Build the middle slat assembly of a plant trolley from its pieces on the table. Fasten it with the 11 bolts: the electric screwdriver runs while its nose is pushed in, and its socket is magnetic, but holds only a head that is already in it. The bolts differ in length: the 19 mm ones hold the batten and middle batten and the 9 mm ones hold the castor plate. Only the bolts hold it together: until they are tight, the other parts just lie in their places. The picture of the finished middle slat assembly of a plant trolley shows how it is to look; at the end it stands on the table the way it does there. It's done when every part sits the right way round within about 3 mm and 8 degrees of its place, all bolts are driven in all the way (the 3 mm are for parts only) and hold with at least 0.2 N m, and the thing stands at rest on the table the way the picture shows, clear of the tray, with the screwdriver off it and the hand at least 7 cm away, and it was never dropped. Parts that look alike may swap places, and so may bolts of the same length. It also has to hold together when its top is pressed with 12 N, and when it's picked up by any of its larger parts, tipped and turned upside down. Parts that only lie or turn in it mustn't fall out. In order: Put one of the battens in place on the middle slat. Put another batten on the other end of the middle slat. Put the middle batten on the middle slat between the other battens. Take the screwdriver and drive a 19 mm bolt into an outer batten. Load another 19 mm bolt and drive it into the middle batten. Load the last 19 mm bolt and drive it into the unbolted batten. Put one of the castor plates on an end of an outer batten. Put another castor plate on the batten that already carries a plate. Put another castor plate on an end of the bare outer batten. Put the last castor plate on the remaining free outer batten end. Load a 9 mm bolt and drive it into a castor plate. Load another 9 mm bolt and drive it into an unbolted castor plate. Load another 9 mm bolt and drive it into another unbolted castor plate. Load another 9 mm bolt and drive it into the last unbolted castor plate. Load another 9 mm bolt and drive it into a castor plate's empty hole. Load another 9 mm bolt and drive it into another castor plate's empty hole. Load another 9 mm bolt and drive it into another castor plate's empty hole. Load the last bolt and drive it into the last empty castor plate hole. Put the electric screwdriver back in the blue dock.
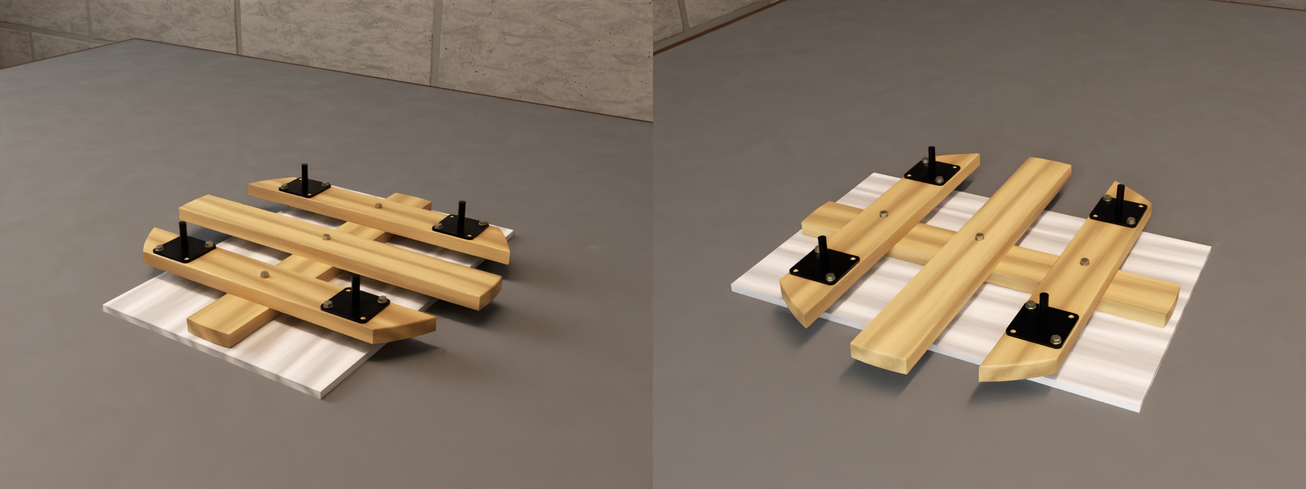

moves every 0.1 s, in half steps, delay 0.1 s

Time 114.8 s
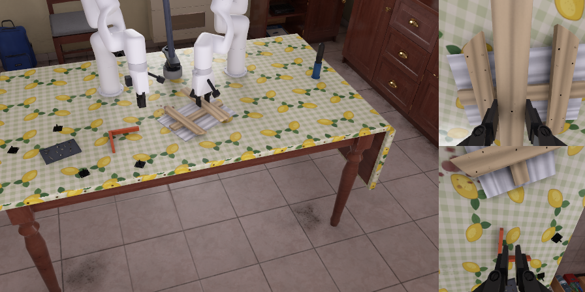C541 R421765624503599484534484407010e366660712 L485782652501600500425501434039e523664730

R450504472498540493500 L485548500497494501500
R448504473498538493500 L500536500
R446506473498536493500 L503522499
R446508473496538492500 L503512497500500500500
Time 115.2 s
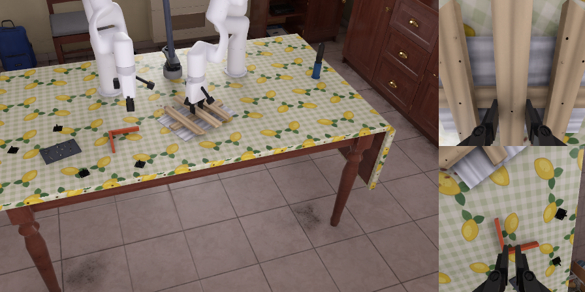C541 R412766619503598483510482402010e366660713 L482790652501600500427500431039e522666725

R446510471496538492500 L503506499
R446514471498540493500
R447514469498538493500
R447514467497538491500
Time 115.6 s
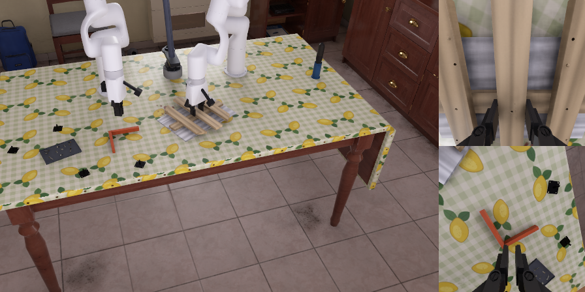C541 R401768613503598480482481403010e367660712 L482792652501600500427500431039e521667724

R444514466497538491500
R446514466499538491500
R449514467499538491500
R451516470497538491500
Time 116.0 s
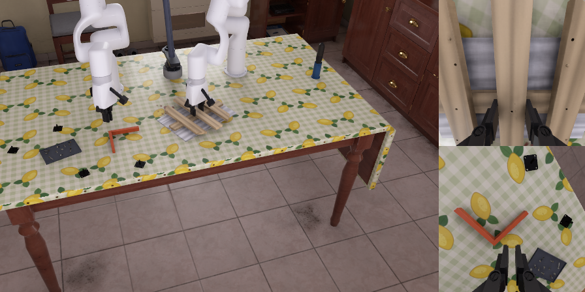C541 R390771606504598478456482412010e369660707 L482792651501600500427500431039e521667724

R450520472497536491500
R446520471497538491500
R444518472499538491500
R446516471497538491500
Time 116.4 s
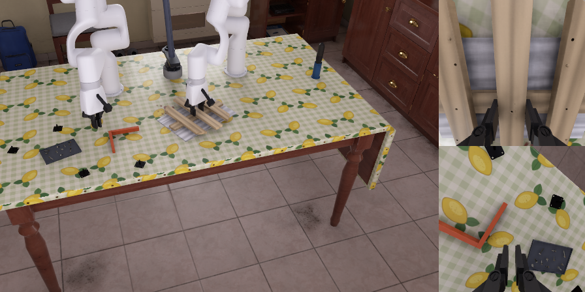C541 R379775600504597476433485428010e370660700 L482792652501600500427500431039e521667724

R448516471497538491500
R448518473497538489500
R448516471497538489500
R450520474499538489500
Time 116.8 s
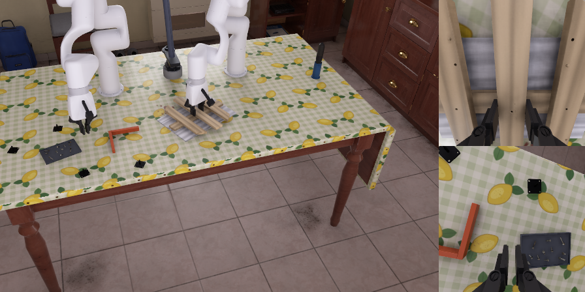C541 R367779593505596473413491452010e373661691 L482792652501600500427500431039e521667724

R452522472499536489500
R448526471497538489500
R453534475497532491500
R462542480498524493500
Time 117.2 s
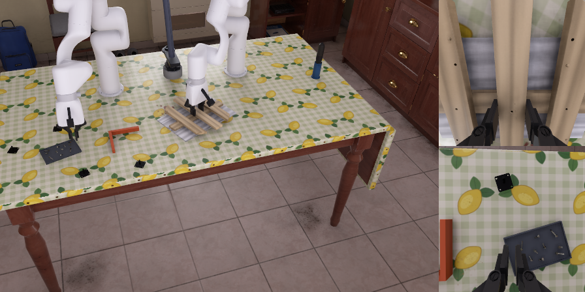C541 R358783589505596471404497474010e374663684 L482792652501600500427500431039e521667724

R474546490499516496500
R489538496499508497500
R496524499
R500514500
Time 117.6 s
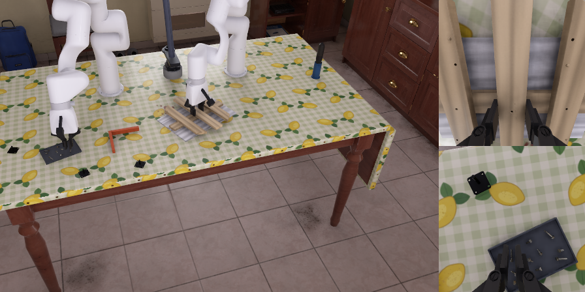C541 R352792586505595470401501486010e374667673 L482792652501600500427500431039e521667724

R503506499
hold
hold
hold
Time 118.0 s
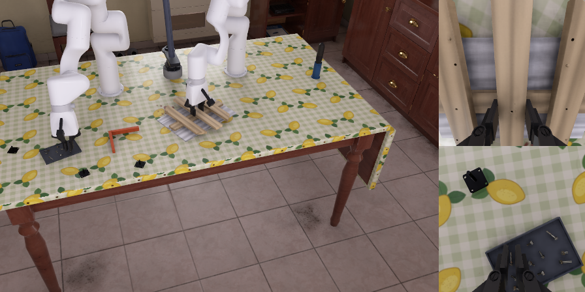C541 R353793586505595469401501486010e374667672 L482792651501600500427500431039e521667724

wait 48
R500502500
R500506500499498502500 L502500501
R500510500501496503500 L502502501
R502512501 L502504501
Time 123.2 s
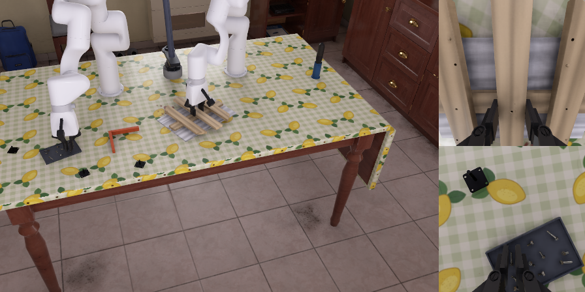C541 R353794586505595469401500486010e374667672 L482792652501600500427500431039e521667724

R500508500500498500500 L502506501
R501508503 L501506503
L501506503
R500506500
